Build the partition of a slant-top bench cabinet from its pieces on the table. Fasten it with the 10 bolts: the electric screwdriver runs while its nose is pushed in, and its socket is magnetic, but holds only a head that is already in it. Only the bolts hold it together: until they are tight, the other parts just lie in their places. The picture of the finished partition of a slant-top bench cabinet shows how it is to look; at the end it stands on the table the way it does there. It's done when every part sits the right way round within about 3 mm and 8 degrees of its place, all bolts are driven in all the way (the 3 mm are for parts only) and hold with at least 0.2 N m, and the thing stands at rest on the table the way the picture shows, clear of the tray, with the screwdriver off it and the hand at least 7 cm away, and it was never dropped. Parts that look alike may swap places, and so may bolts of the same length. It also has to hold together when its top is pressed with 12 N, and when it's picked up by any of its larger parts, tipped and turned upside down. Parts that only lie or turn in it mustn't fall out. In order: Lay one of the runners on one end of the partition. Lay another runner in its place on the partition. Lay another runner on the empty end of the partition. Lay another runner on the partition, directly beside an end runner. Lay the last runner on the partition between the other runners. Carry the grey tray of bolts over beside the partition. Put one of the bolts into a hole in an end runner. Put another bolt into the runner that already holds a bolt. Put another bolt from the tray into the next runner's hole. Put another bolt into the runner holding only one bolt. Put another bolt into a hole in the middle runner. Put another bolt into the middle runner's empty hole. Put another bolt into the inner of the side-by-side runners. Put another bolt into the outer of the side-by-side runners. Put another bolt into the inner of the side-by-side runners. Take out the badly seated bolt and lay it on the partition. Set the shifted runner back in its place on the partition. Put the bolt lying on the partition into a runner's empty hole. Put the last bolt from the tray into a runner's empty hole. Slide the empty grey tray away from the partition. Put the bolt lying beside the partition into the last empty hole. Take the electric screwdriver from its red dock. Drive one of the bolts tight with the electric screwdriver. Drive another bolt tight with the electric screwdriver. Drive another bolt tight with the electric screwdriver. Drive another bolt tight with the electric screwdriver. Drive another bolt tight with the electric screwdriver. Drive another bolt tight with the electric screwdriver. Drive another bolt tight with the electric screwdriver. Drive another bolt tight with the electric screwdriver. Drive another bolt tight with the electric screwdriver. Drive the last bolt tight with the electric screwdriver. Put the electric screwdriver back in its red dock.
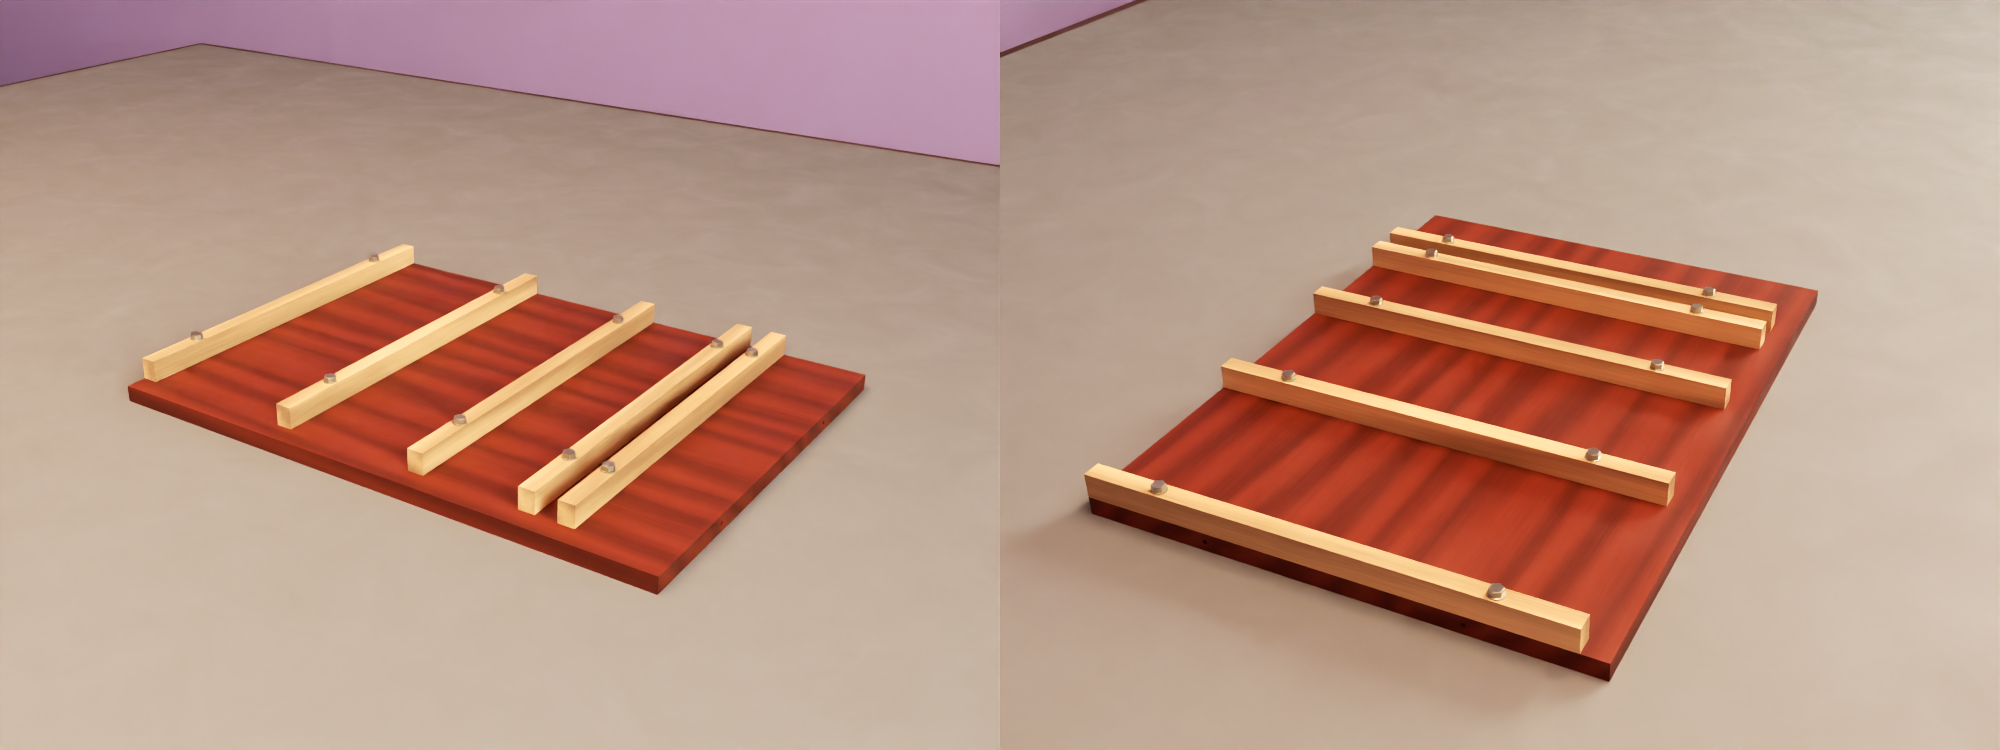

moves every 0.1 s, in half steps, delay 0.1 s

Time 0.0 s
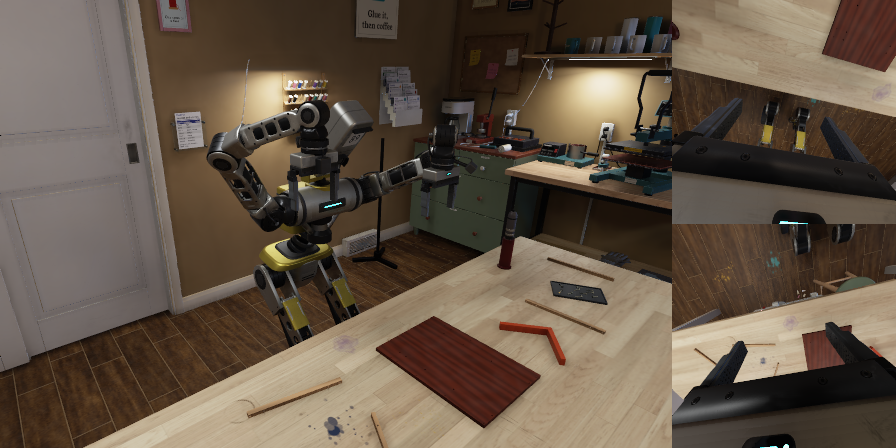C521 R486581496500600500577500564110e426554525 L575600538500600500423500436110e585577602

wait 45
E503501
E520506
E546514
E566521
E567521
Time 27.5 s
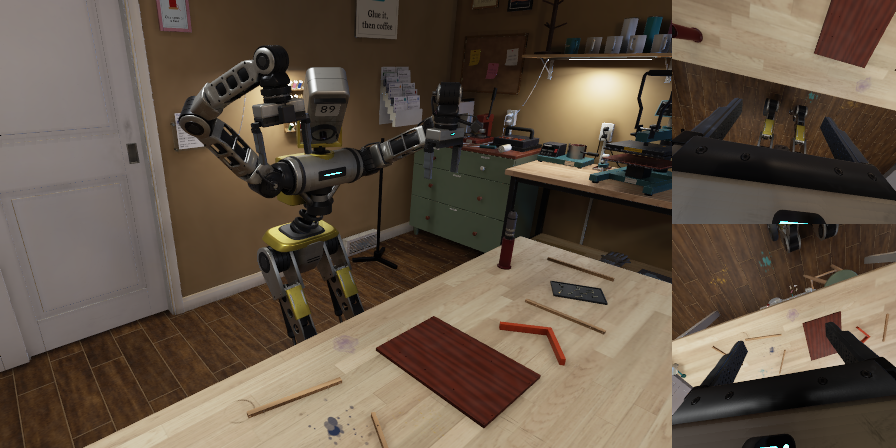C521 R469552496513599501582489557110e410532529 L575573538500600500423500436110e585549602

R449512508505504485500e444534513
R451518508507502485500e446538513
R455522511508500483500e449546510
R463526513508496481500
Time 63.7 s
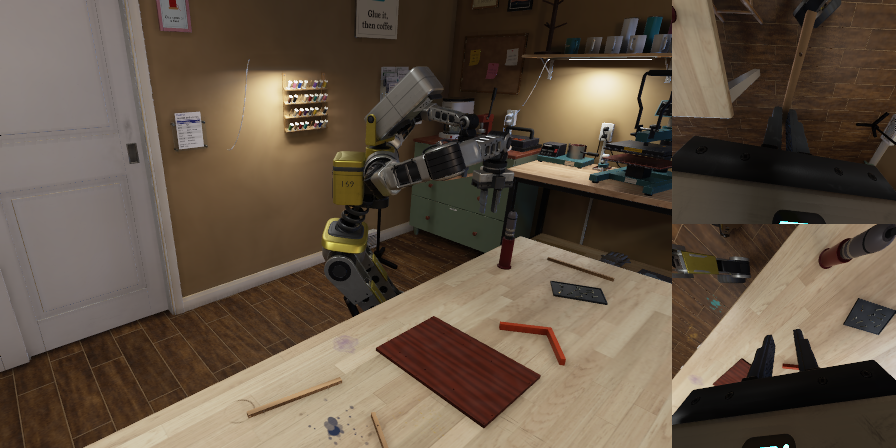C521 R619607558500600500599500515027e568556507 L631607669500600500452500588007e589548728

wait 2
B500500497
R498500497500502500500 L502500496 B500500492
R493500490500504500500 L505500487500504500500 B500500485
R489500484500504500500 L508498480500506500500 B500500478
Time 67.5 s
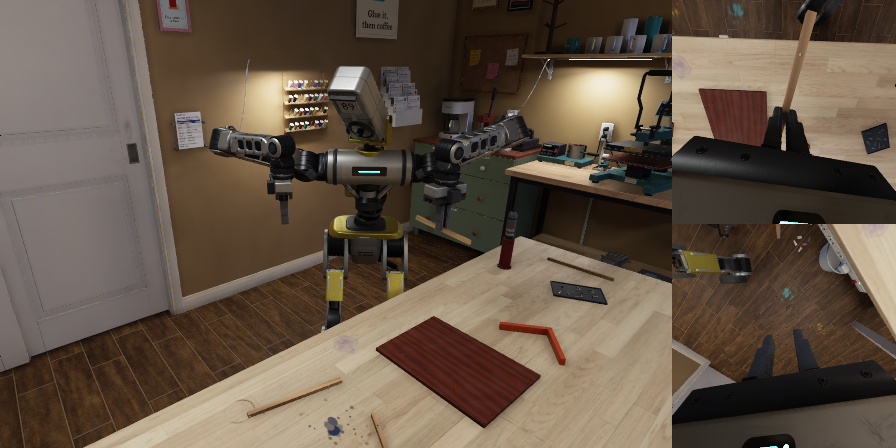C521 R462607536500600500514500401027e410558585 L573607522500600500588500547007e631546565

R519500486500494500500 L521500511500494500500 B500500489
R519500485500494500500 L521500510500494500500
R517500486500496500500 L520500509
R514500489500496500500 L517500508500496500500
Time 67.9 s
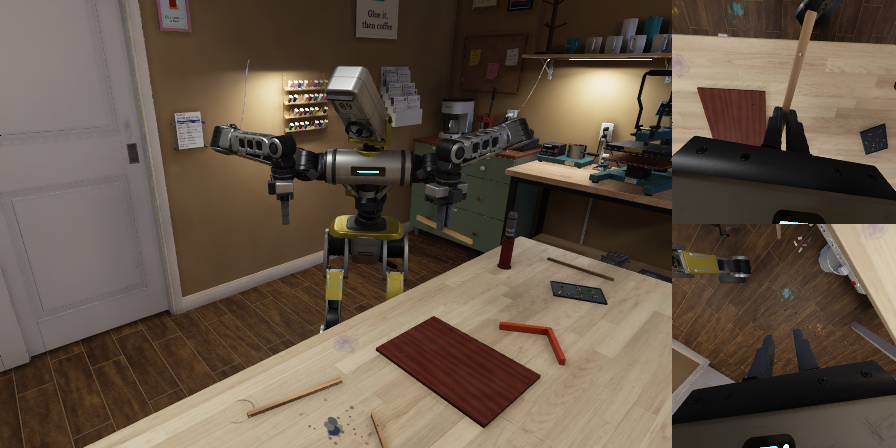C521 R464607534500600500516500401027e412556584 L576607523500600500587501549007e634548566

R508500495 L510500505
R503500498
hold
hold
hold
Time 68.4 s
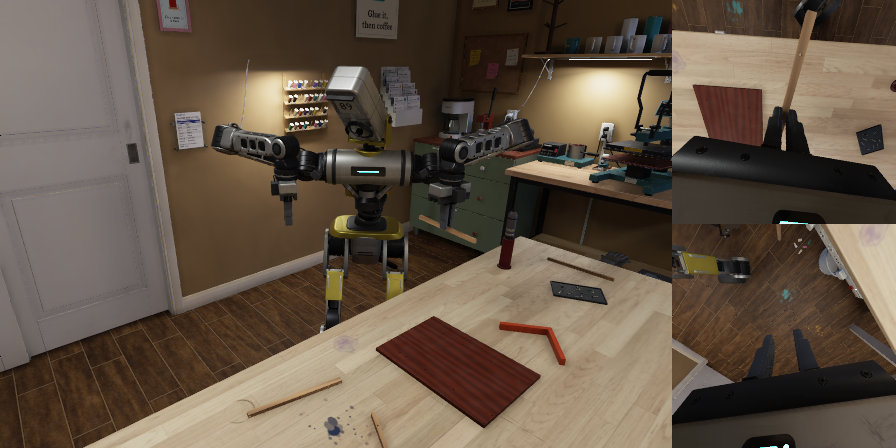C521 R465607533500600500517500401027e413556583 L577607523500600500587500550007e635548567

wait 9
L498506494500504500500
L495514484500512500500
L487528468500526500500
L478542452500538500500
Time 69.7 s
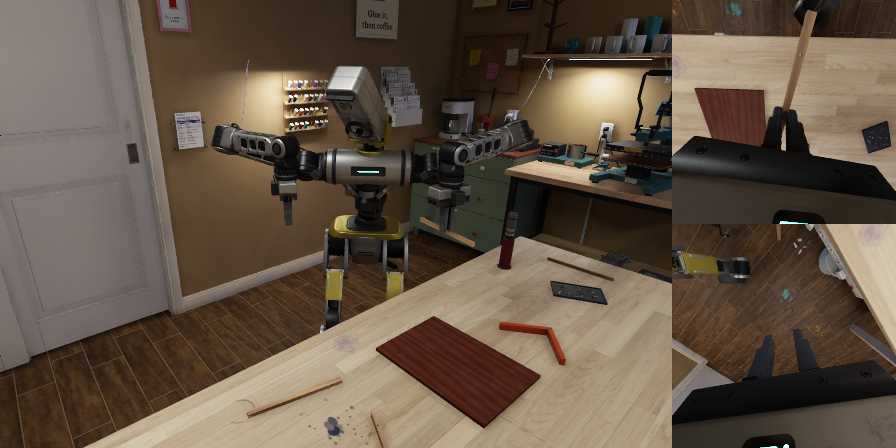C521 R465607533500600500517500401027e413556583 L576611520500600500591500541007e633549563

L471552440500548500500
L465558435498556501500
L460564431498560501500
L460566428498562501500
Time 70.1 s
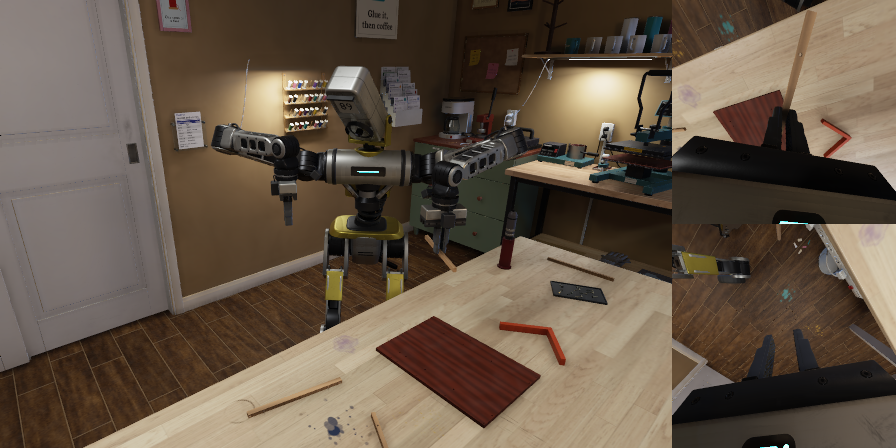C521 R465607533500600500517500401027e413556583 L569621508500600500600500507007e626553554

L463566429500562500500
L467568431500560500500e441542453
L467568431498560501500
L469570430498560501500
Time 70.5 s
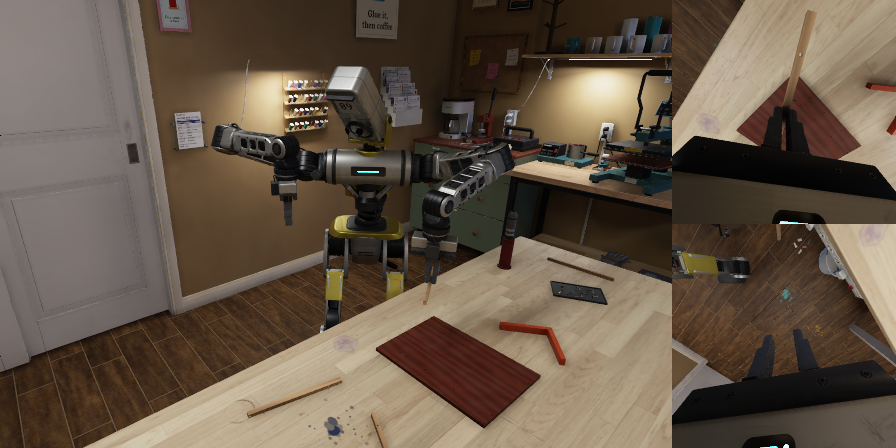C521 R465607533500600500517500401027e413556583 L562636493500600501593500462007e614562542

L469566434498558501500
L471560440498552501500
L477552453498540501500
L485548469497526499500
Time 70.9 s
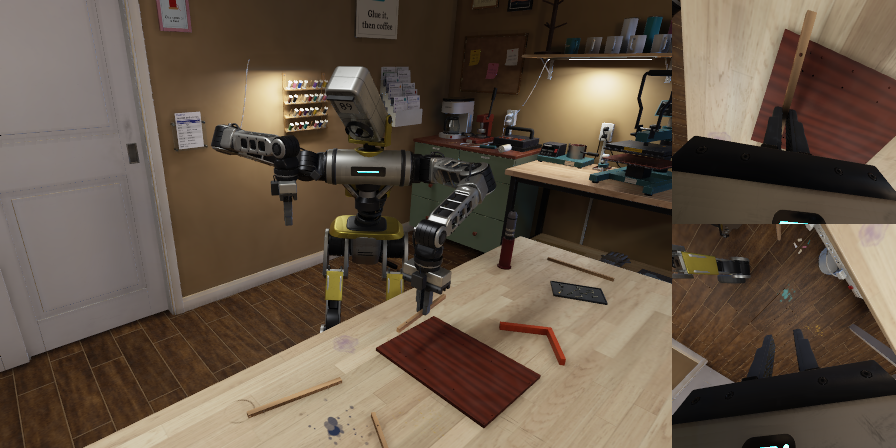C521 R465607533500600500517500401027e413556583 L555652479500600501568501426007e597578534

L494538483497514499500
L498524494498506501500
L500512500
hold
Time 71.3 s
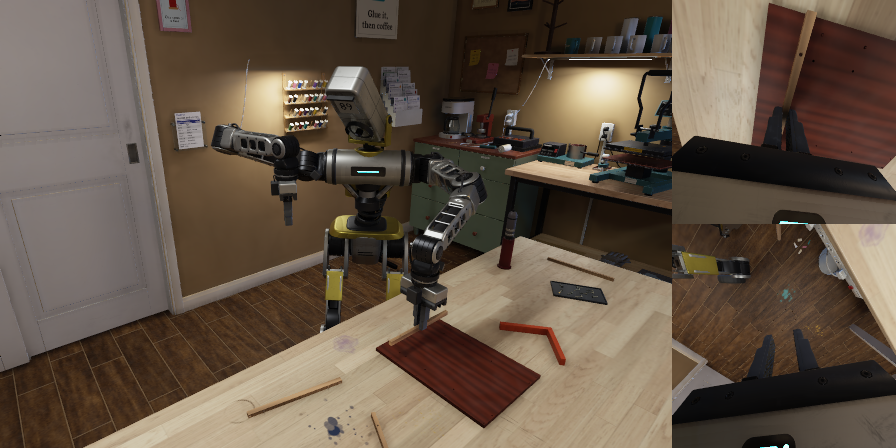C521 R465607533500600500517500401027e413556583 L554657476500600500562500422007e594582533

hold
L500500500
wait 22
L501504497502500499500
L500510496
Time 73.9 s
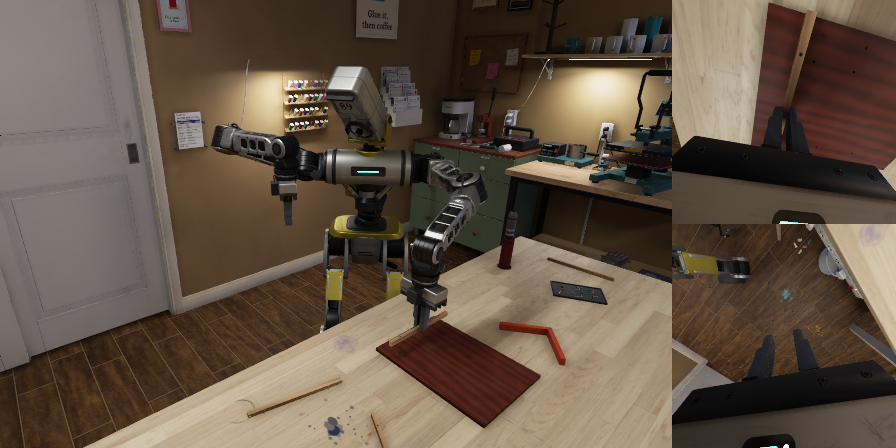C521 R465607533500600500517500401027e413556583 L554658476500600500563500422007e593583533

L498516494
L502518492
L502522496
L501520497501500497500
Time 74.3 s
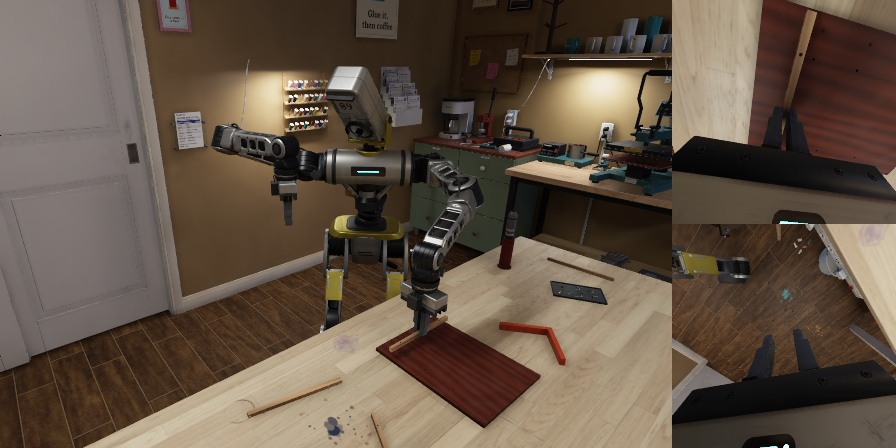C521 R465607533500600500517500401027e413556583 L554662475500600501563501422007e591586533

L500518500
L500514500500500500500
L500510500
L500508500
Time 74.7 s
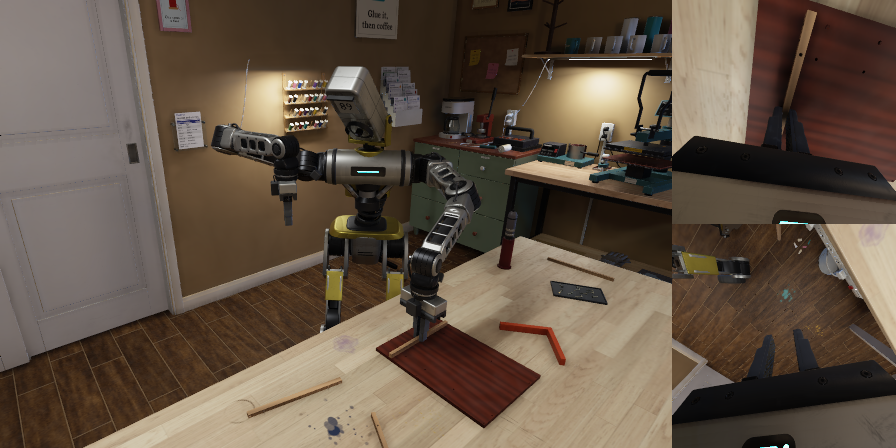C521 R465607533500600500517500401027e413556583 L554665475501600501563500422007e590588533

L500506500
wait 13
L500506500502500499514
L500506500502500499508
hold
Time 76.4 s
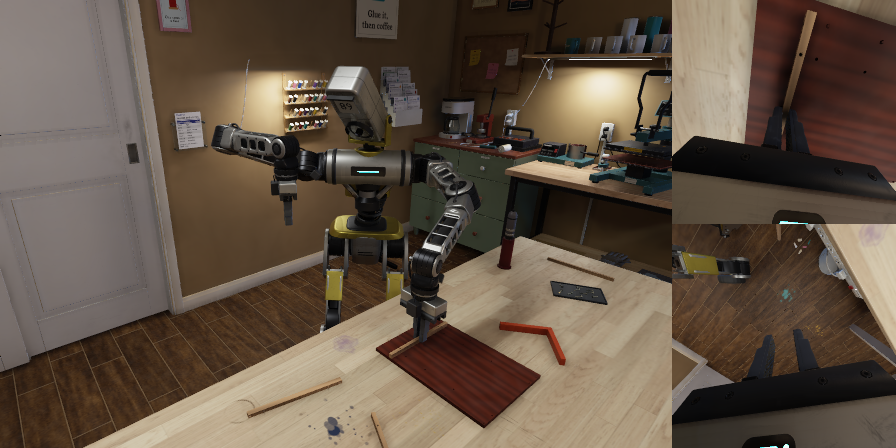C521 R465607533500600500517500401027e413556583 L554665475501600501563500422015e590588533

hold
hold
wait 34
E504500
E521503
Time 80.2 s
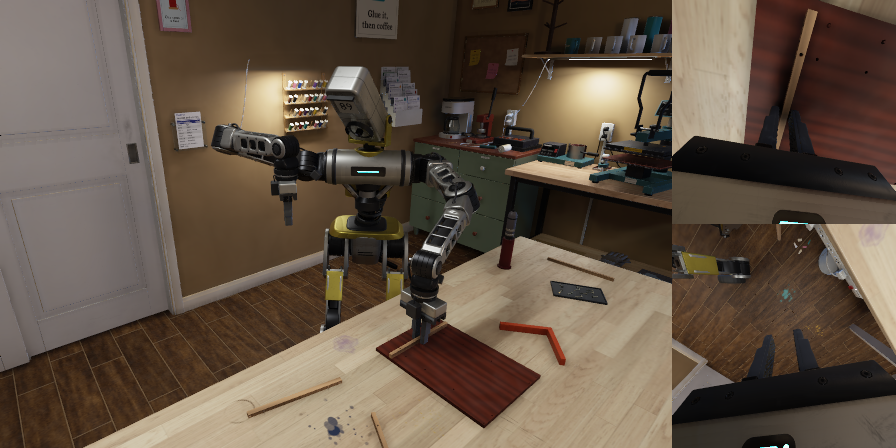C521 R465607533500600500517500401027e413556583 L554666475501600501563500422015e589588533

E551508
E586514
E615519
E632522
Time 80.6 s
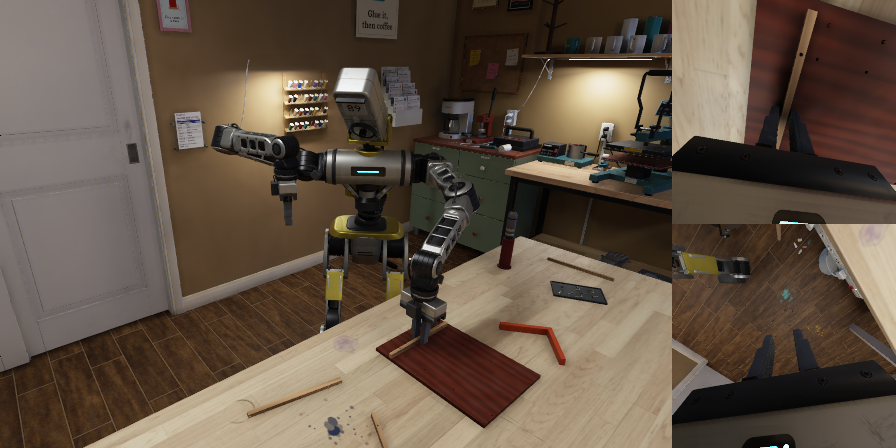C521 R465607533500600500517500401027e413556583 L554666475501600501563500422015e589588533

E634522
E622520
E597516
E562510
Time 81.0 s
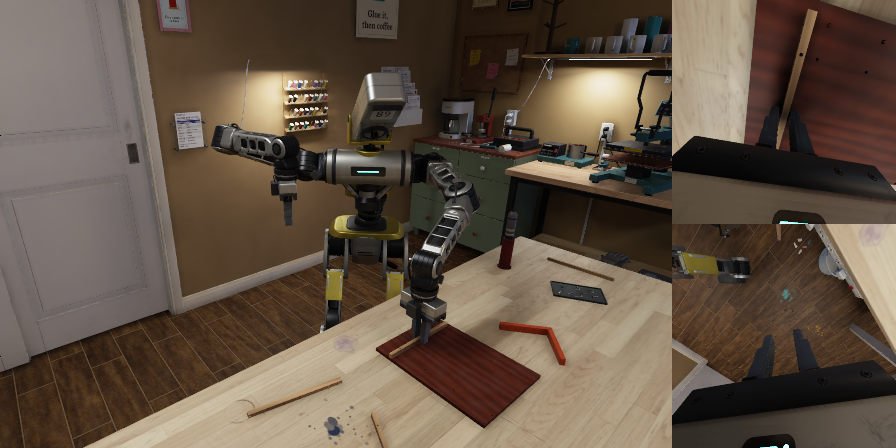C521 R465607533500600500517500401027e413556583 L554666475501600501563500422015e589588533

hold
hold
hold
hold
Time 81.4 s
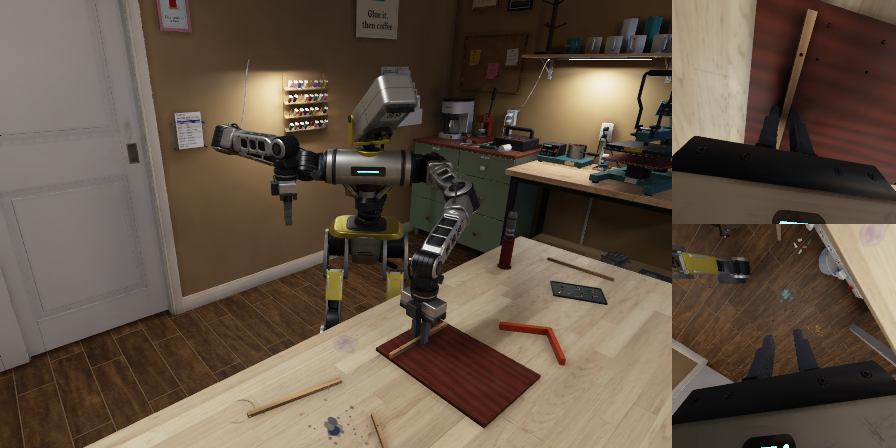C521 R465607533500600500517500401027e413556583 L554666475501600501563500422015e589588533

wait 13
L500494500
L500486500
L502476501
L504464502
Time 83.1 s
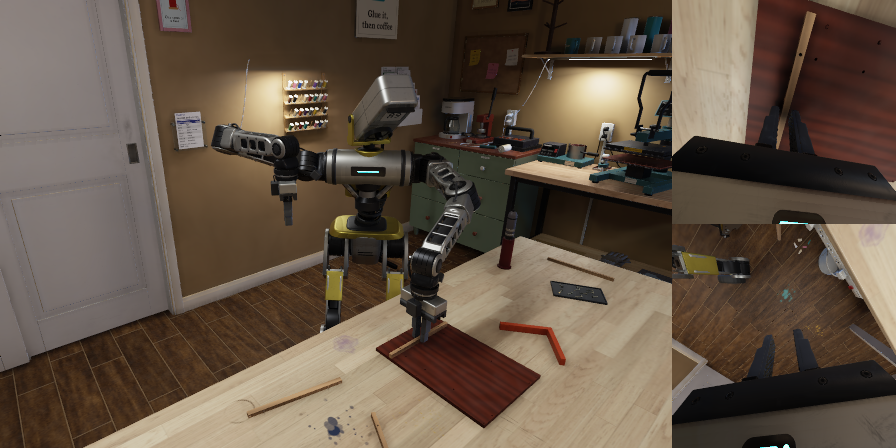C521 R465607533500600500517500401027e413556583 L554664475501600501563500422015e590588533

L517460507500496500500
L534464516500490500504
L553474528500482500500
L570482541500478500500e585462524
